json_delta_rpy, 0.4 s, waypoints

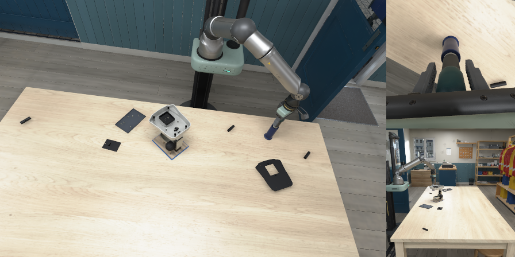R 494 384 909, 0 0 -100, 63 -77 0, 48. Base. Camera 1214 -102 1788, -57 4 -82, -7 99 9

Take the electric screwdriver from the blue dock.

{"arm": {"position": {"x": 0.1, "y": 0.2, "z": -2.0}, "rotation": {"roll": 0.1, "pitch": -0.2, "yaw": -0.6}, "grip": 0.07}, "base": {"forward": -0.1, "left": -0.7, "turn_left": 0.0}}
